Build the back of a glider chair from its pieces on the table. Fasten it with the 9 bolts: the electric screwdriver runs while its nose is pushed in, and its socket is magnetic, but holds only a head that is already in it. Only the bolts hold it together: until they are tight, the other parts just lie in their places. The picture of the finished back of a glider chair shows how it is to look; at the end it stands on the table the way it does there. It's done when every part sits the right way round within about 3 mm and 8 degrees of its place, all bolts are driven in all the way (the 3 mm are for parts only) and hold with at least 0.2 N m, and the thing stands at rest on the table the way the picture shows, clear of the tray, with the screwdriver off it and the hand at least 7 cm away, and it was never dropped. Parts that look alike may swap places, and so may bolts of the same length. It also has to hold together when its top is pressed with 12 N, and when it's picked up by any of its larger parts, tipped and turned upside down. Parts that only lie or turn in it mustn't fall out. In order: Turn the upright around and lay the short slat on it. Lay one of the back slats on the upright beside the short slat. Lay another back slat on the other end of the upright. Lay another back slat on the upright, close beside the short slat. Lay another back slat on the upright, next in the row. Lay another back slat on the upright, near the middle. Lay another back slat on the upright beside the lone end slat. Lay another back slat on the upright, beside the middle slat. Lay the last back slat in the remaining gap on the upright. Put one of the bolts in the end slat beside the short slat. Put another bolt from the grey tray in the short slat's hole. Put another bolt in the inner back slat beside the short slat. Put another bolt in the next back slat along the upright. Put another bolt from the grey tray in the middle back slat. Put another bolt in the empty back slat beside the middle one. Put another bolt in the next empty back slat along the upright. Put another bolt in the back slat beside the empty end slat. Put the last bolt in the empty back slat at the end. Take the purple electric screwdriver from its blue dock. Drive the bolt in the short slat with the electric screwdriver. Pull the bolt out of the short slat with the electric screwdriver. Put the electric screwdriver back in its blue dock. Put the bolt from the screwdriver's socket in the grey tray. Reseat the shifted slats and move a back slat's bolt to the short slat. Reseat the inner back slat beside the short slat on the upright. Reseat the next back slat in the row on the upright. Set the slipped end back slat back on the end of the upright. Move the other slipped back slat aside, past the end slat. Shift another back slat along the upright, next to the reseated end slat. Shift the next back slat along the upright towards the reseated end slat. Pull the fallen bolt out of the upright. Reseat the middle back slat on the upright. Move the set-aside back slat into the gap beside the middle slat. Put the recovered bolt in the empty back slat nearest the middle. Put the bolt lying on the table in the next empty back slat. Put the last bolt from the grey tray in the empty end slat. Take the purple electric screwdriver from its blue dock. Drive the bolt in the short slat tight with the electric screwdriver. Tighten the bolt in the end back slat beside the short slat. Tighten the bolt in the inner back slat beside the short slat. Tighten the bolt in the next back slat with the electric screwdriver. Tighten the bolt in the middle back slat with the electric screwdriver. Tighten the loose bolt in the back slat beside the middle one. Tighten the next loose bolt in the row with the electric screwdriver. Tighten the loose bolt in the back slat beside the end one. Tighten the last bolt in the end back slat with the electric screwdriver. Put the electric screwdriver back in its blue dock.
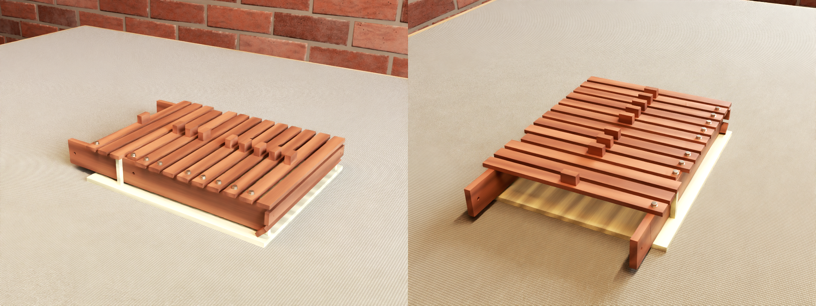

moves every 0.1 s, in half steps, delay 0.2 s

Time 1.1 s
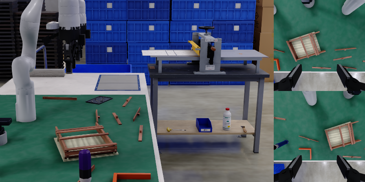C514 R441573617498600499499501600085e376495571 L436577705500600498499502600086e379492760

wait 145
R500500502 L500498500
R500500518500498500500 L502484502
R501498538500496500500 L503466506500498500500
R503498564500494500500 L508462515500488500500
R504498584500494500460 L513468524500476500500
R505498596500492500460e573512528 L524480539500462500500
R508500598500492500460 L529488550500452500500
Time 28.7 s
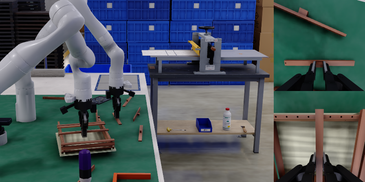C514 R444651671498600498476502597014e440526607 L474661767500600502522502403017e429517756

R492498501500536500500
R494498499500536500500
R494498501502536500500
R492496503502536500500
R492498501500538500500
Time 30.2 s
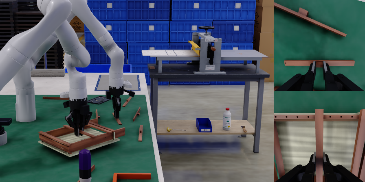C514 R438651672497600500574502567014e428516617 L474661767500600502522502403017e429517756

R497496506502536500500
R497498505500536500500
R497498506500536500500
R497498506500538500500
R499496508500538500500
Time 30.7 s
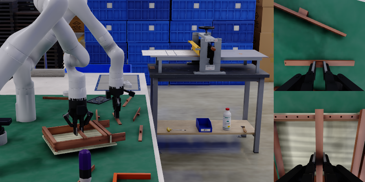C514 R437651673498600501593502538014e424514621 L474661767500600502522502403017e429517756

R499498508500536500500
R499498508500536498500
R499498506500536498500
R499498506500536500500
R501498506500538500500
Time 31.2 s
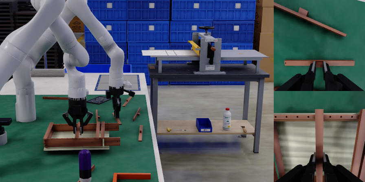C514 R437651675499600502600501503014e421513626 L474661767500600502522502403017e429517756

R499498508500538500500
R501496508500536500500
R503496508500536500500
R503496506500536500500
R503498506500536500500
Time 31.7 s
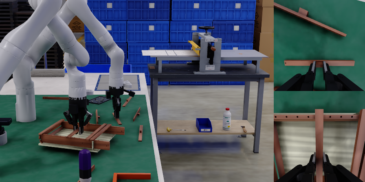C514 R437651677499600502596502471014e417512630 L474661767500600502522502403017e429517756

R503498506500538498500
R505498505500536498500
R505498505500532500500
R505502505500528500500
R501508504500520500500
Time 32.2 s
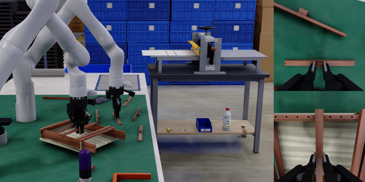C514 R438651678500600502578501437014e414511634 L474661767500600502522502403017e429517756

R500510502500512500500
R502512500
R502514500500502500500
R500512498
R500508498
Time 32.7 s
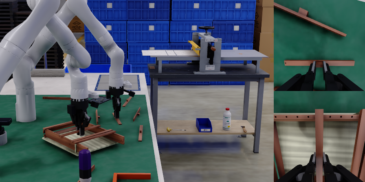C514 R438654679500600502568501427014e414513636 L474661767500600502522502403017e429517756

R500506500
R500504500
R500502500
hold
R500500500
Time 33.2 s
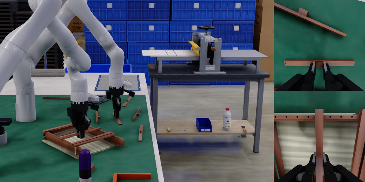C514 R438656679500600502568501427014e416514638 L474661767500600502522502403017e429517756

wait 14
R500502500500500500524
hold
hold
hold
hold
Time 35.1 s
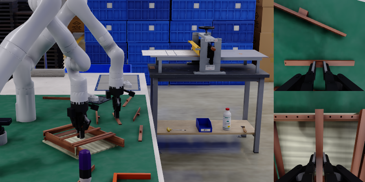C514 R438656679501600503568501427014e415514638 L474661767500600502522502403017e429517756

hold
R500498500 L500498500
R500484500 L498484500
R502462498 L500462498500502500500
R506444485500506500500 L498442482500508500500
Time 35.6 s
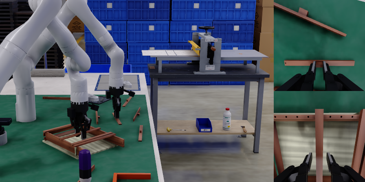C514 R438657679501600502568501427038e416514638 L474661767500600502522502403017e429517756

R506438467500514502500 L491434461500516500500
R508448440500522502500 L481436438500524500500
R512466413500528500503 L477444422500526500500
R514486397498534500503 L477456410502528502500
R516496395500534500503 L479466404502530502500
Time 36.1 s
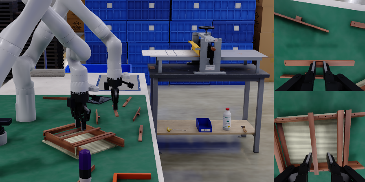C514 R440643672501600503561502421038e409506628 L471647759501600501512501401017e418509754

R514500395500532502494 L476476400500530500500
R512500395500532500500 L474482399500528500500
R512500397500532500500 L472488399500528500500
R514500395500532500500 L476494396500530500500
R515500393498534500500 L478500398498530500500
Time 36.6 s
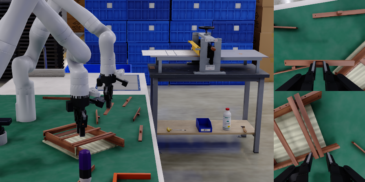C514 R443641647501600502537502407036e405501614 L466638736501600502488502401017e409505744

R513500393498532500500 L476504396498530502500
R511502391500532500500 L476504398500528500500
R511504393500532500500 L476504396500528500500
R512510397500532500500 L476504398500530500500
R515518401500532500500 L478504398498530500500
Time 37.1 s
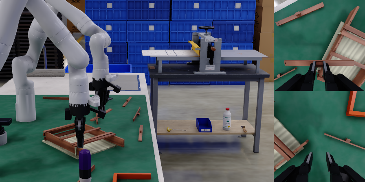C514 R447642616502600502504502400036e402499603 L458638706501600501459502409017e406506734

R513524415498528500500 L476508400498528500500e497522448
R511524434498522500500 L479508406500526498500
R506524459500514500500 L479512418500524500500
R505524479500510500500 L482514432500520500500
R501518494 L490518455498514500500
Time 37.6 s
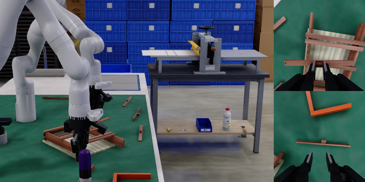C514 R450646593502600501478501402036e407501594 L452639679501600501436502423017e406512721

R500510498 L492520473498508500500
L497516490
L499510496500502500500
hold
L500502500
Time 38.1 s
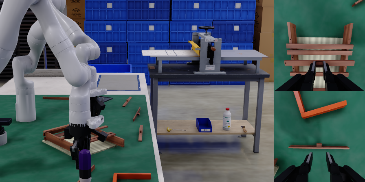C514 R450650590502600501473502404036e411503592 L449644668501600501428501431017e407516714

hold
hold
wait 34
R506506499 L500504500
R516520496500502500500 L500512500500500498500
R523534495 L500520500
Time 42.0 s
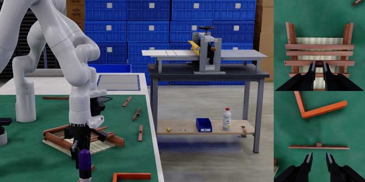C514 R450650590502600501474501404036e411503592 L449644668501600501427502431017e408516714

R525540492500502500500 L500522500
R521538493 L500518500
R510530497 L498514502
R498520500 L500508500
R484510504 L500504500
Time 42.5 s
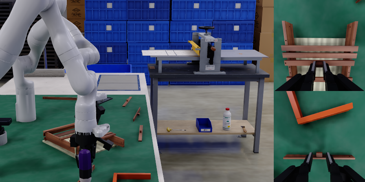C514 R455658588502600501472501404036e420509591 L449649668502600501427502431017e409518712

R477504507 L500502500
R475500508
R477500505
R482500504
R489500506
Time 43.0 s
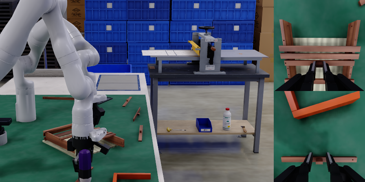C514 R452661589502600501472501404036e421509591 L449650668502600501427502431017e409519712

hold
hold
hold
R500500500500500500476
hold
hold
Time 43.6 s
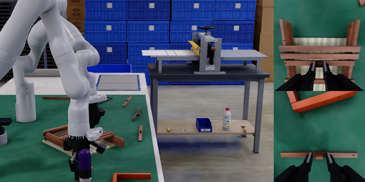C514 R449661590502600501472501404036e420509592 L449650668502600501427502431017e409519712

hold
hold
hold
hold
hold
hold
hold
hold
R500500500
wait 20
L500500500500500500514
L500500500500500500511
hold
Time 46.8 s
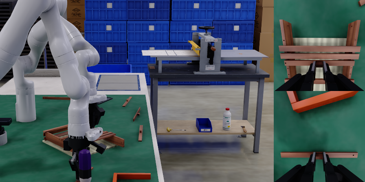C514 R449661590502600501472501404017e420509592 L449650668502600501427502431017e409519712

hold
hold
hold
R500494500 L500494500
R500476500 L502478502
R502460502500498500500 L511462507500498500508
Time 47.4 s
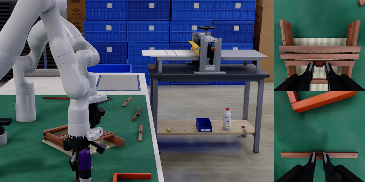C514 R449661590502600501472501404017e420509592 L449650668502600501427502431028e409519712

R503458506500490500500 L532460524500488500500
R502462512500480500500 L553468545500478500500
R502462518500466500500e467482494 L571480559500472500500
R504460526500454500500 L573492561500470502500
R504460532500450502500 L574504566500468502500
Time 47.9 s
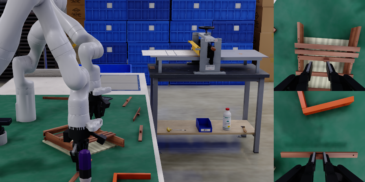C514 R449653592502600501480502402017e412504592 L455642673502600501433503426036e409515717

R505464538500450502500 L576504566500468500500
R506470542500450500500 L578500564500468500500
R508476543500450500500 L578500564500468500500
R509478547500448500500 L580504564500470500500
R509482549500448500500 L578508564500470500500
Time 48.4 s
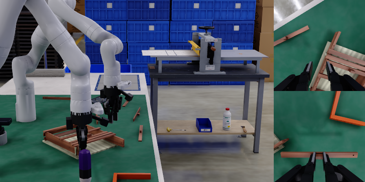C514 R450643600502600502524501403017e405500592 L475641690501600502457502410036e418519723

R509486549500450500500 L575514562500470500500
R507490548500450502500 L572518557500472500500
R509496547500448502500 L559524546500476500500
R509498549500450500500 L543530534500482500500
R509498551502450500500 L525528519500488498500
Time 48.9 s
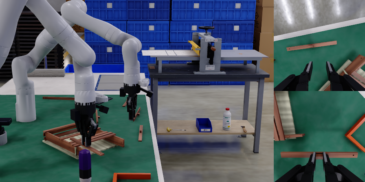C514 R453638613501600502567501426017e405500594 L496643707500600502484502401036e431527729

R505498554502450500500 L509522509500494498500
R505500552500450500500 L502512502
R509500551500450500500 L500508502
R509502549500450500500 L498504500500500500500
R507502550500448500500
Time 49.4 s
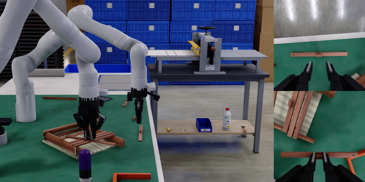C514 R455637627500600502593501465017e409502596 L502650712500600502494502400036e436532730

R507504550500448500500 L500498498
R509506549500450500500
R507506552500450500500
R505506552500450500500 L500500500
R505510552500450500500
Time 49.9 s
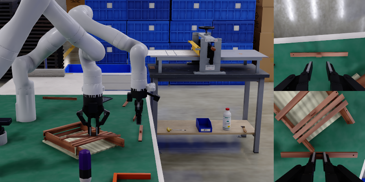C514 R457638638498600502600502507017e417506598 L502650712500600502494502400036e436532730

R507512550500450500500
R506516546500452500500
R503518538500458500500
R503520522500470500500
R504516512502482500500
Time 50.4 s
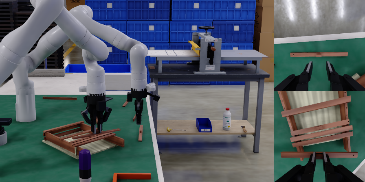C514 R459641653497600501583502556017e425512602 L502650712501600502494502400036e436532730

R503510506
R500506500
hold
R500502498
R502500500
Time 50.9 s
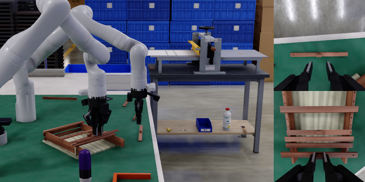C514 R460645657497600501573501568017e429515604 L502650712501600502494502400036e436532730

hold
hold
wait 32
L500502500
R500510498500498500500 L504512501500498500500
R498520498 L506528501
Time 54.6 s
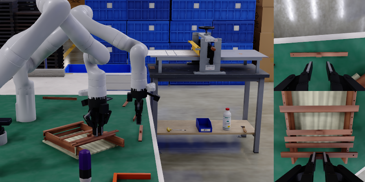C514 R460645657497600501574501568017e429515604 L502650712501600502494502400036e436532730

R498524498502500500500 L508540503
R500518500 L508540501500498500500
R500512498 L506532499
R502508500 L502524500
L502514500
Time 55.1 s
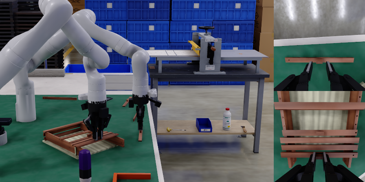C514 R460649656498600502573501568017e431517604 L504658712500600502496502400036e439537729

R502504500 L500508500
hold
R502504502
hold
R502504502
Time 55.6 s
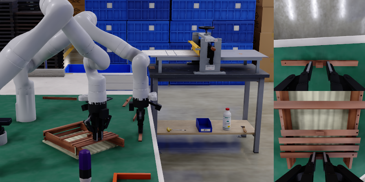C514 R460650656497600501573501568017e432518605 L504661712500600502496502400036e440539729

hold
R500502502
hold
R498500500 L500500500500500500476
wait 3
R500500500500500500500
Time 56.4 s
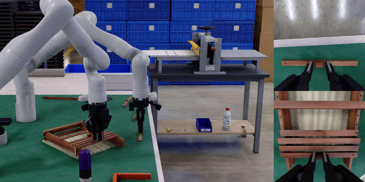C514 R460650657498600502573501568017e432518605 L504661712500600502496502400034e440539729

hold
L500500498500500500494
hold
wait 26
R502500498502502502500
hold
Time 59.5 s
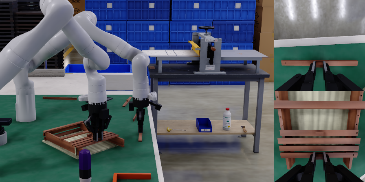C514 R460650657498600502573501568017e432518605 L504661712500600502496502400017e440539729

hold
hold
R500502502
hold
hold
hold
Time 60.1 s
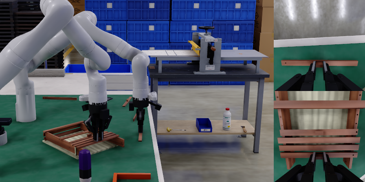C514 R460650656497600502574501568017e432518604 L504661712500600502496502400017e440539729

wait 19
R500502500500500500514
R500502500500500500511
hold
hold
R500498500500500500509
R497484496 L500484500
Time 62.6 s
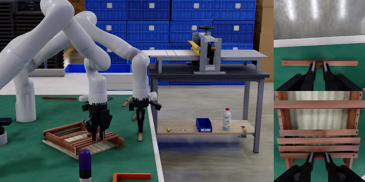C514 R460651656497600502574501568027e432518604 L504661712500600502496502400017e440539729

R497464490 L498466500
R490458471500512500500 L488442498500506498500
R479468452500524500500 L469432494500514500500
R472482427500536500500 L446430487500520500500
R465488410500542500500 L428438488500522502500
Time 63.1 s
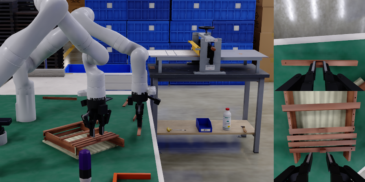C514 R459645654497600502576500565036e428514601 L503654712501600502494502400017e437535730

R462494400500546502500 L411456486500524502500
R460494403500546500500 L405466483500524500500
R460498403500546500500 L403478483500524500500
R462498404500544500500 L403488485500524502500
R462500402498544502500 L403492487502524502500
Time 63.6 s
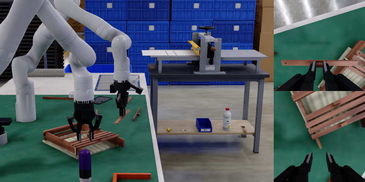C514 R450642631498600503595500532036e413504591 L483640708501600501474502403017e421517732

R460500405500544502500 L401494485500524500500
R460502403500546500500 L401496483500526500500
R462502402500546500500 L401498485500526502500
R460500405498546500500 L401500483500524502500
R459498405498546500500 L401504485500524500500e446476501
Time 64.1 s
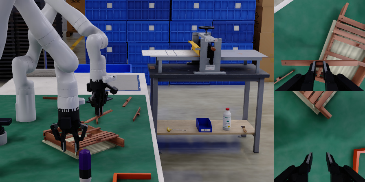C514 R438642602500600503599501486036e398498583 L454638704501600501450502413017e406506734

R461498405500544500500 L403508485500524500500
R460500403500544502500 L409508484500522500500
R460500405498546502500 L421512487500518502500
R461500405498546500500 L436518489500516500500
R461500405498544500500 L459520494500512500500
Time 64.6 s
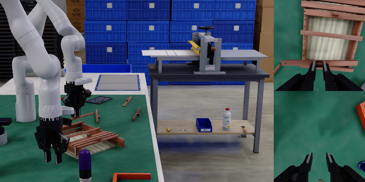C514 R427641576500600503584501446036e386495578 L428639700502600501433502426017e393500735

R460502403500544500500 L477518495500508500500
R460502403500546500500 L492514499
R459504405500546502500 L496510499
R461504407498544502500 L500506500
R461504407498546502500 L500502500
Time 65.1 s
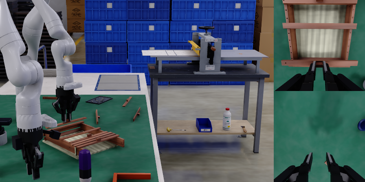C514 R416642551502600503555502416036e380495571 L420644699502600501427502431017e391500733

R462504404498546500500
R460506403500544500500e489516453
R461510407500544500500
R464514412500542502500
R471518425498536502500
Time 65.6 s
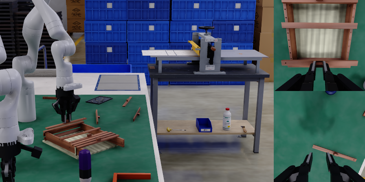C514 R407643528502600502520502402036e378498561 L420644699502600501427502431017e391500732

R480520440498528500500
R487520463498518500500
R493520481498510500500
R499516496500504500500
R502510500500502500500
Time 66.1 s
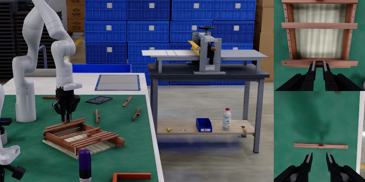C514 R400648510502600502489502401036e378504549 L420644699502600501427502431017e391500732

hold
hold
hold
hold
hold
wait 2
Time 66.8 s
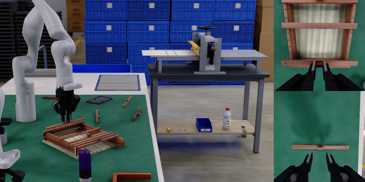C514 R400650509502600501487502401036e379505548 L420644699502600501427502431017e391500732

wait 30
R500504500 L500502500
R502516498 L500510500
R502530498 L498516500502502502500
R501540496500502500500 L498518502
R501540496 L498518500
R502532500 L498514502
R502520500 L500510500
